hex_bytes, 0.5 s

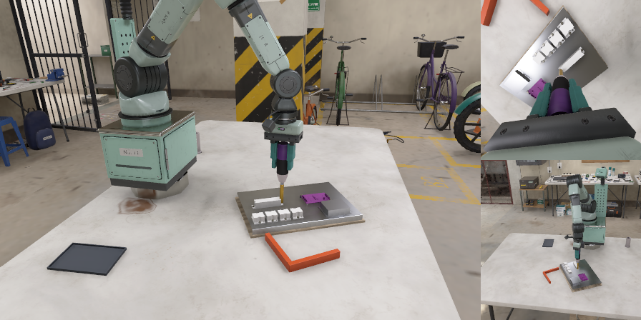R 109 361 860, -1 100 -1, -93 -1 38, 33. Camera 1271, -1 37 93, 100 2 0

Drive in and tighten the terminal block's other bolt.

8037FD80A800800800FE1
